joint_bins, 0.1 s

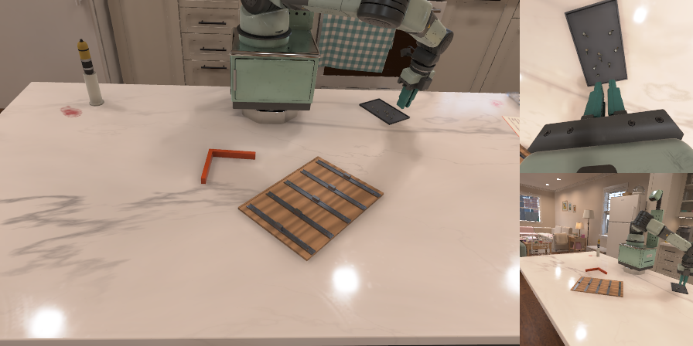R joints -38 80 65 101 -75 62 104, 55 432 67, -13 -8 -99, -45 89 -1, 12. Camera 1155 -93 649, -78 5 -62, 3 100 4

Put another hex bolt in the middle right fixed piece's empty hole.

113 119 120 139 106 133 163 32
